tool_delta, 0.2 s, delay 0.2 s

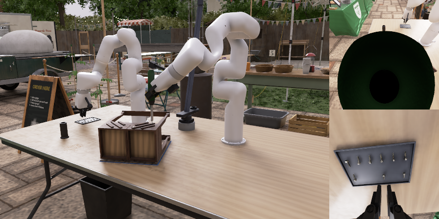R -568 490 1992, -13 98 14, -74 0 -68, 11. L -57 237 1280, -64 63 44, 57 0 82, 29. Camera 544, -1 23 97, 100 3 0

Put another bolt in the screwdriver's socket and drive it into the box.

R500500500 L495500504500500500471
